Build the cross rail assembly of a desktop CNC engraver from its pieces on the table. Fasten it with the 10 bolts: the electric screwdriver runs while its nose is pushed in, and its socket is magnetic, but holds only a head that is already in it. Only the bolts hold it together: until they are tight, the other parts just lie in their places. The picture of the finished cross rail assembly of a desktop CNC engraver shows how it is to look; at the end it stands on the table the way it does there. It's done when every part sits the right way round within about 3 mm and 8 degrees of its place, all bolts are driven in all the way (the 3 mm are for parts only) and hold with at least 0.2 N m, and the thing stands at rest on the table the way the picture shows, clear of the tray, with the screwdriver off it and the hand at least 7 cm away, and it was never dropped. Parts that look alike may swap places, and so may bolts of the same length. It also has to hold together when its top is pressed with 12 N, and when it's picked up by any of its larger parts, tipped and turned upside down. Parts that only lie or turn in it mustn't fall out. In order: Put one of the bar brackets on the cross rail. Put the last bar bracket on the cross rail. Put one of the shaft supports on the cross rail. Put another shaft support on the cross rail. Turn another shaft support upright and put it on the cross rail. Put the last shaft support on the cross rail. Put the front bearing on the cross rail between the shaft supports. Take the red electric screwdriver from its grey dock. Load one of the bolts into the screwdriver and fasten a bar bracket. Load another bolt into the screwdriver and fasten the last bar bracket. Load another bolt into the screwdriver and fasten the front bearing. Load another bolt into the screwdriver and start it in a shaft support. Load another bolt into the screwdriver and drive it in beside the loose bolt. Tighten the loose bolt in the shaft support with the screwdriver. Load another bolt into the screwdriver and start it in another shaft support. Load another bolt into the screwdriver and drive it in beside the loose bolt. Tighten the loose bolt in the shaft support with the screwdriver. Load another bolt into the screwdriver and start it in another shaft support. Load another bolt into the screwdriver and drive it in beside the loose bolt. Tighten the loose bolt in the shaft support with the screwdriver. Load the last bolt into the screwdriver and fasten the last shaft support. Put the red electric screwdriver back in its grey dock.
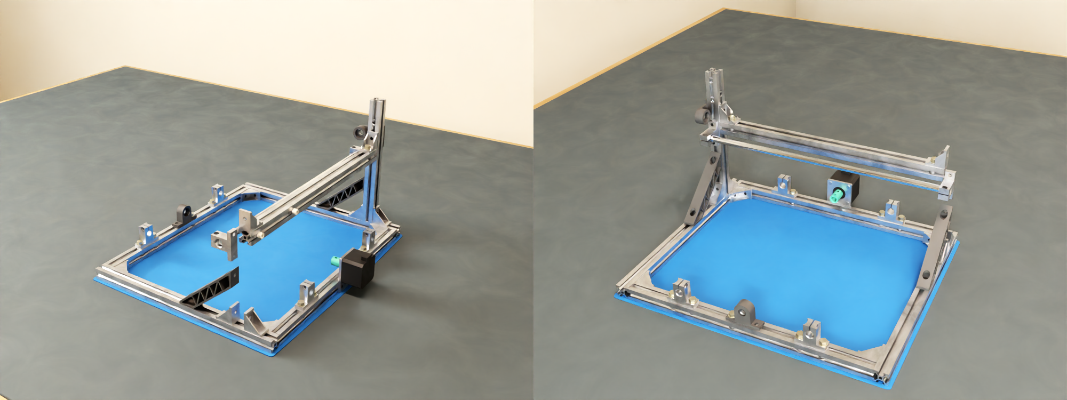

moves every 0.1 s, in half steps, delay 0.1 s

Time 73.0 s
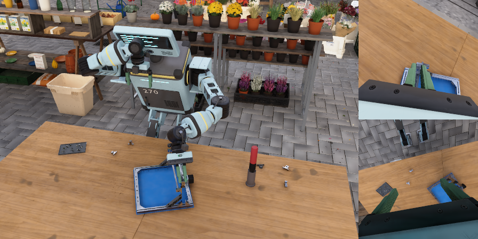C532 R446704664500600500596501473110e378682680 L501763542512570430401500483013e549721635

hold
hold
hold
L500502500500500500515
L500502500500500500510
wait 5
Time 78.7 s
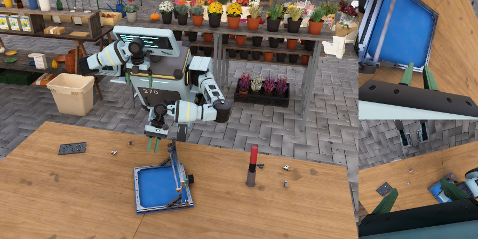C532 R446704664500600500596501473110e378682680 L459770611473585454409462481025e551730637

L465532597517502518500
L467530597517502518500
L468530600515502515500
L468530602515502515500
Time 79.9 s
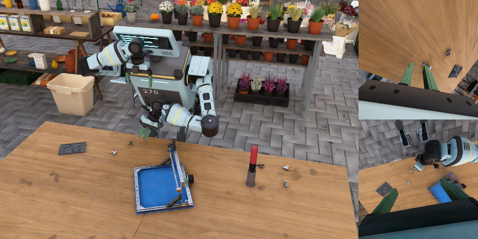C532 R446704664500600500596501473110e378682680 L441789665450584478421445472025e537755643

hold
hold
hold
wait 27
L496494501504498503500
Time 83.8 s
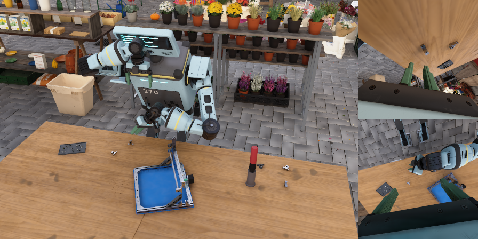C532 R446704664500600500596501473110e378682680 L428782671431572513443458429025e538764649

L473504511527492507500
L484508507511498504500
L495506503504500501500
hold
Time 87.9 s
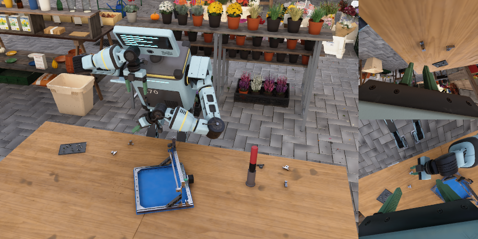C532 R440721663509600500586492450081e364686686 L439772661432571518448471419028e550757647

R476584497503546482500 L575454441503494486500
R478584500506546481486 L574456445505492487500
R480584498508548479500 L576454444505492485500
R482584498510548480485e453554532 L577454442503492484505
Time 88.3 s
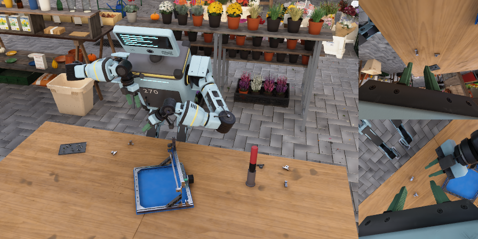C532 R436737663521598499566485426054e352699691 L454763650438577517450478416030e561746646

R482584498512546480500 L579454438503490484500e547446501
R482582498514546480485 L579456440503490484500
R482584497514544480500 L581456440501490484500
R482590498516544481500 L585468443503490482504
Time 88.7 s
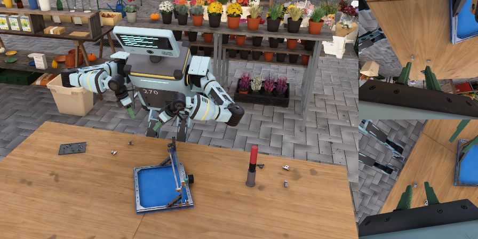C532 R432755662534594498533486407025e343711698 L471753638446583514454485412035e571736647

R486586499516542483500 L588470444503488482500
R488586500515538485500 L590476446502488482500
R488586498513532484500 L592482447502488482500
R486580497513526488500 L594486447502488482505e533470519
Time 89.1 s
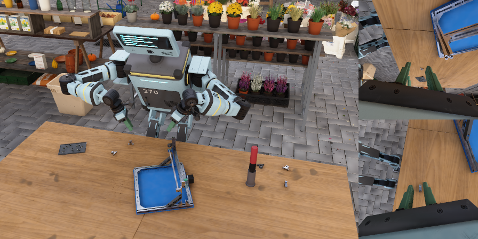C532 R429777662546588497500497400025e338724705 L493747625457590511462493408039e579729651

R490562498508516491500 L594488447500488482500
R494542499503508496500 L596486448500488482500
R496520497 L600484448500486482500
R498506498500502500500 L602484449499486484505
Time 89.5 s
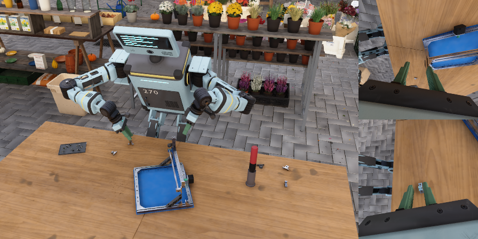C532 R427786662549587497492501400025e337729708 L511744615467594509469498405044e585724655

R500500500 L597486450499486484500
L596488448499486484500e511476508
L594490447499488484500e513468509
Re500494498 L598492448497488483500
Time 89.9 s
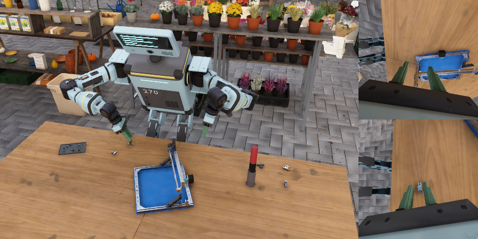C532 R427786662550587496491501400025e337730708 L533741604477597506479501402049e588719657

L597490452497488485500
L597486452497488485504e502476502
L595494451497488485500
L596490448497488485500
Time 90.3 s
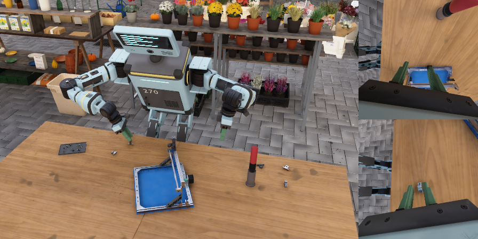C532 R427787662549587496491501400025e337729707 L554739594488599503487502401053e588714657

L596492446496490487497
L594492445496492487500
L588492448496492489500
L576492454496492491500
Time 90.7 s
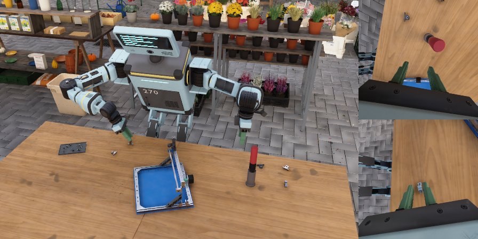C532 R427787662549587496491501400025e337729707 L575737583496600501495501400050e583711653

L560492465496494491500
L542494474
L522496484
hold
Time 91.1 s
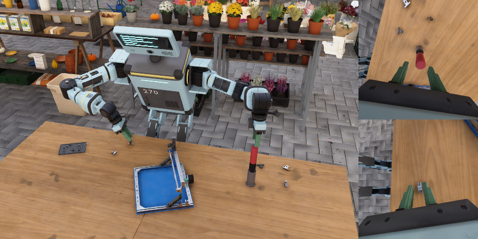C532 R427787662549587496491501400025e337729707 L587735577500600500499500400050e577706649

hold
hold
hold
hold
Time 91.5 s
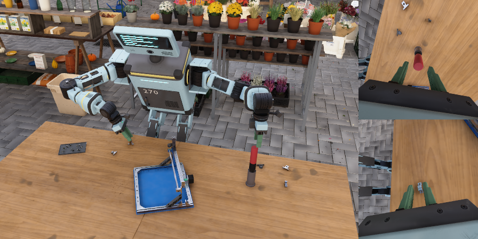C532 R427787662549587496491501400025e337729707 L587735576500600499498499400050e577706649

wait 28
R500504498
R501508496
R500510498502500500500
R500510498
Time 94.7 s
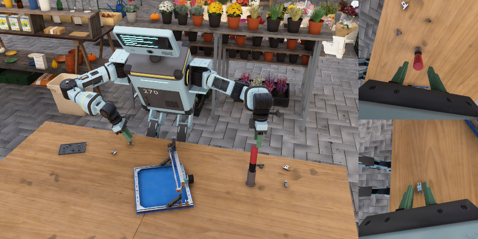C532 R427788661549587497491501400025e337729707 L587735576500600499498499400050e577706649

R500510500
R500510500
R500510500
R500510500
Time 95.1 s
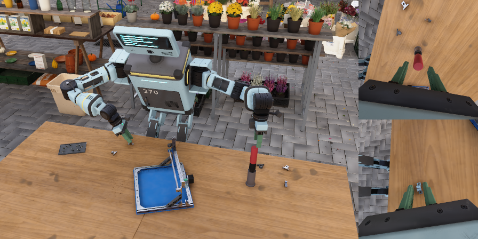C532 R427790661549587497491502400025e338730707 L587735576500600499498499400050e577706649

R500510500
R500510500
R500510500
R500510498
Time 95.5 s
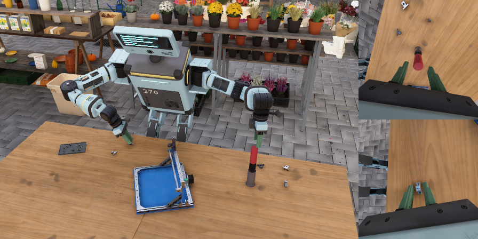C532 R427792661549587497491502400025e338732707 L587735576500600499498499400050e577706649

R500510498
R500508500
R500506500
hold
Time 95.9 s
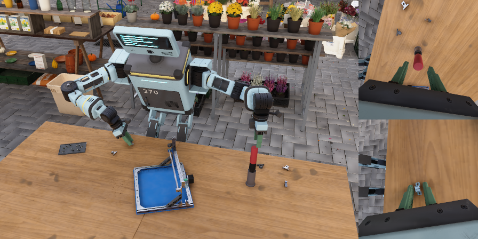C532 R427794661549587497491502400025e338732707 L587735576500600499498499400050e577706649

hold
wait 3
R498500500
R498500500500500500475
hold
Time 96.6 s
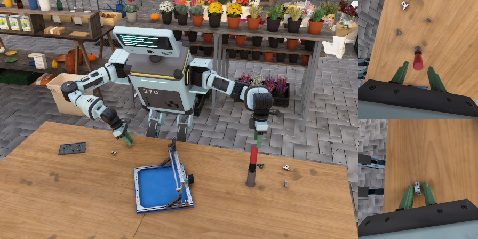C532 R427794661549587497491502400020e338732707 L587735576500600499498499400050e577706649

hold
hold
R500500500
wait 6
R501492496
R502472488500502500500
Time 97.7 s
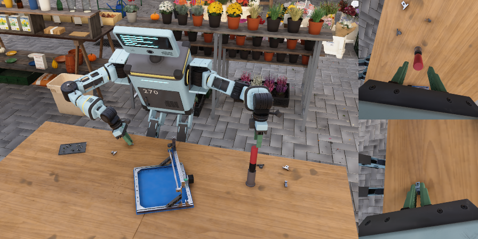C532 R427794661549587497491502400010e338732707 L587735576500600499498499400050e577706649

R506460469500508502500
R515464436503524505500e525476458
R520476410505538507500
R519486402504546509500
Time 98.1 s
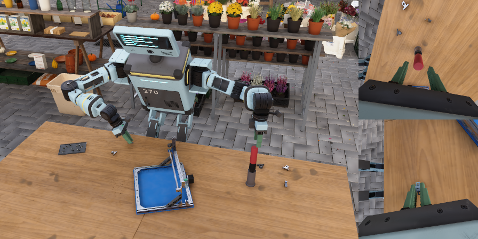C532 R430786648545589491475503403010e343728699 L587735577500600499498499400050e577706649

R519492404502550509500
R517490401500556508500
R517492401499558506500
R517494403497558506500e557488450
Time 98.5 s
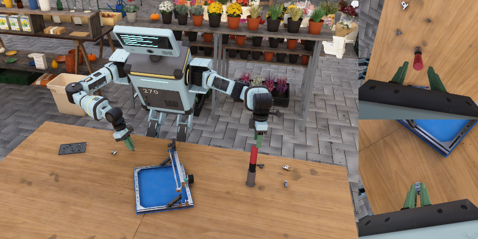C532 R433785630535591479444503417010e354726687 L587735576500600499498499400050e577706649

R519494404495558503500
R519494402494558501500
R519496402492556498500
R519496402490554498500
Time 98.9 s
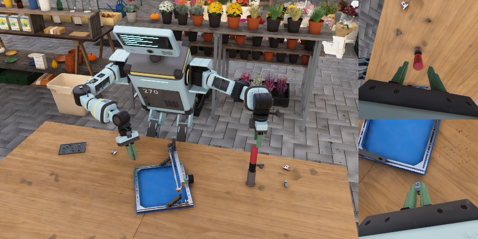C532 R438784606520591462412499453010e369726677 L587735576500600499498499400050e577706649

R517498401489550496500
R516502407491540496500
R513512421493530496500
R507526453494516499500
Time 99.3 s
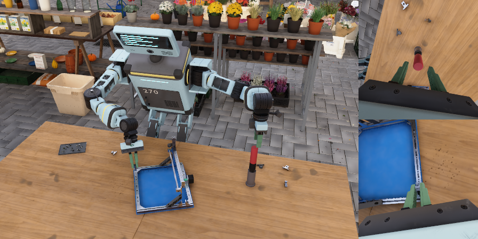C532 R442784589510588454402500479010e386727671 L587735576500600499498499400050e577706649

R502530480
R497518493
hold
R500500500
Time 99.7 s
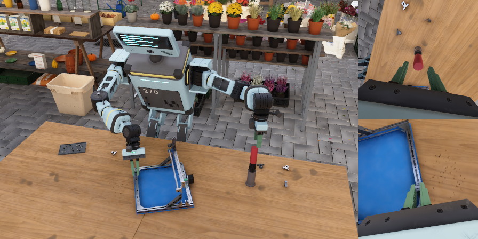C532 R442788584508587451401500484010e389730670 L587735576500600499498499400050e577706649

hold
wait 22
R500502500
R500504498
R500508498
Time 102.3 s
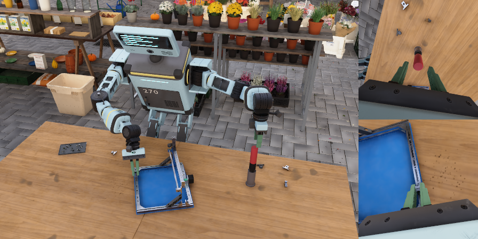C532 R442788584508587451401500484010e390730670 L587735576500600499498499400050e577706649

R500510498
R500510500
R500510500
R500508500
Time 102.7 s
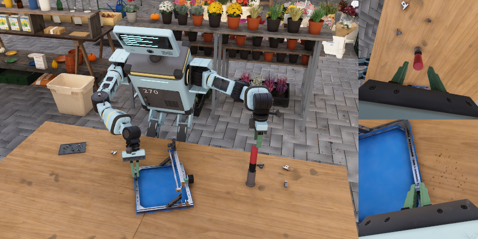C532 R442790584508587451401500484010e390731670 L587735577500600499498499400050e577706649

R500500500
hold
hold
hold
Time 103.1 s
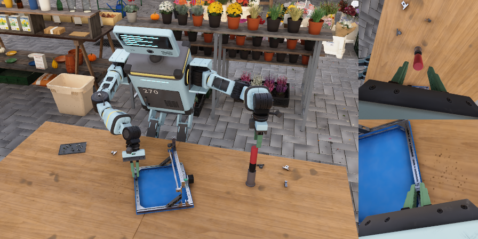C532 R442790584508587451401500484010e390731670 L587735576500600499498499400050e577706649

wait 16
R500498498
hold
R500502498
hold
hold
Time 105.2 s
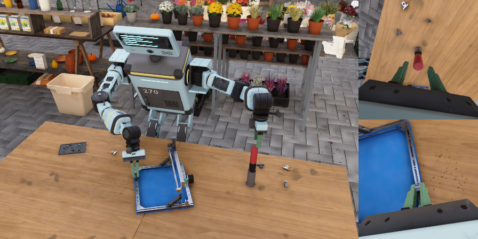C532 R442790584508587451401500484010e390731670 L587735576500600499498499400050e577706649

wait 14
R498502500500500500514
R498502500500500500510
hold
hold
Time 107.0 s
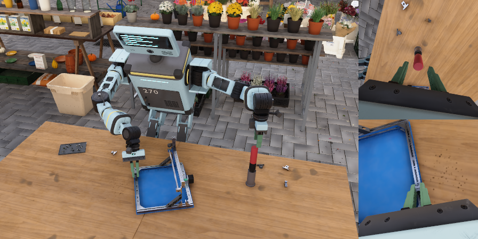C532 R442790584508587451401500484011e390731670 L587735577500600499498499400050e577706649

hold
R502498500
hold
hold
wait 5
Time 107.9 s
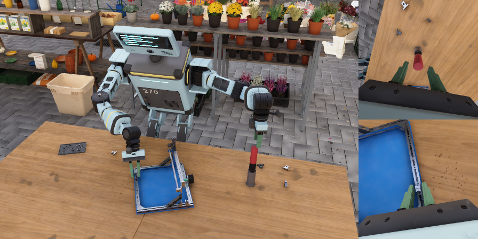C532 R442790584508587451401500484020e390731670 L587735576500600499498499400050e577706649

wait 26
R500494500
R500486500
R500474500
R500464500
R492462511504506493500
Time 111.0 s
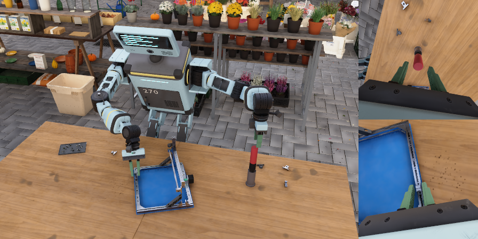C532 R442785584508587451401500484020e389728670 L587735576500600499498499400050e577706649

R479468533512516478500
R470480547521526463500
R470490551527534454500
R472500550534538452504
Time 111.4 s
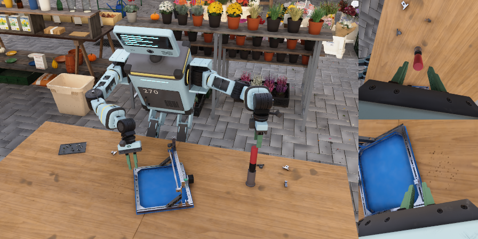C532 R438780591518589459402520499020e377729674 L587735576500600499498499400050e577706649

R474502548538538452500
R475504546541538455500
R475502546545538458500
R475502544549538461500
